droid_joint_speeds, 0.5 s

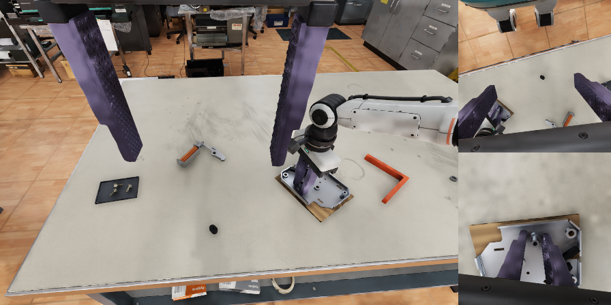R joints 89 26 -113 70 98 -68 -70, 555 -190 783, 0 0 -100, 93 37 0, 26. L joints 120 17 -72 101 -55 108 -86, 303 34 1167, 0 0 -100, 0 100 0, 128. Torso joints 339. Base. Camera 151 4 1311, 71 3 -70, 4 -100 0

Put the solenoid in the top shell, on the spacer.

[0.17, 0.05, 0.02, 0.10, 0.08, -0.13, 0.02, 0.80, 0.03, -0.01, 0.01, -0.04, 0.02, 0.03, -0.01, 0.00, -0.016, 0.000, 0.000, 0.000]
